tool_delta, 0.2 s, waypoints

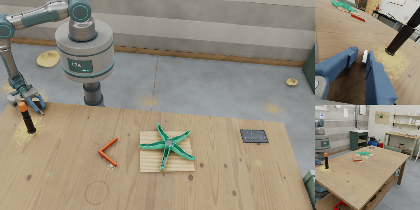R -645 1263 1204, 68 29 -67, -69 -7 -72, 26. Base. Camera 1283, 4 70 71, 100 -6 0

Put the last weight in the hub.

R500500500500500500489
